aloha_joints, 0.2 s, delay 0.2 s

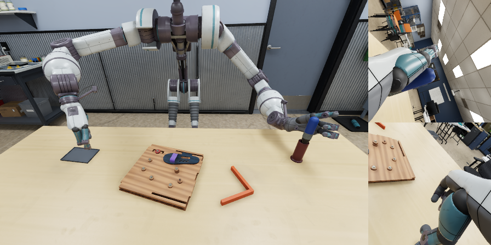R joints 91 67 -80 104 72 -44 10, 722 -332 133, 0 -1 -100, 87 50 0, 39, tips 22 17 143, 22 98 145, 9 54 93. L joints 11 45 1 97 72 29 75, 684 548 201, 80 -46 38, -49 -87 -2, 0, tips 84 -118 98, 33 -101 129, 7 -105 137. Torso joints 471. Base. Camera 1233 127 550, -85 -9 -52, -8 100 -3
[0.187, 0.792, 0.020, 1.692, 1.254, 0.508, 1.300, 0.00, 0.084, -0.118, 0.098, 0.033, -0.101, 0.129, 0.007, -0.105, 0.137, 1.582, 1.177, -1.402, 1.819, 1.260, -0.772, 0.172, 0.32, 0.022, 0.017, 0.143, 0.022, 0.098, 0.145, 0.009, 0.054, 0.093, 0.471, 0.000, 0.000, 0.000]

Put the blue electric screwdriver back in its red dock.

[0.071, 0.909, 0.080, 1.657, 1.224, 0.578, 1.470, 0.00, 0.084, -0.118, 0.098, 0.033, -0.100, 0.130, 0.007, -0.105, 0.137, 1.582, 1.177, -1.402, 1.818, 1.261, -0.771, 0.172, 0.32, 0.022, 0.017, 0.143, 0.022, 0.098, 0.145, 0.008, 0.054, 0.093, 0.471, 0.000, 0.000, 0.000]
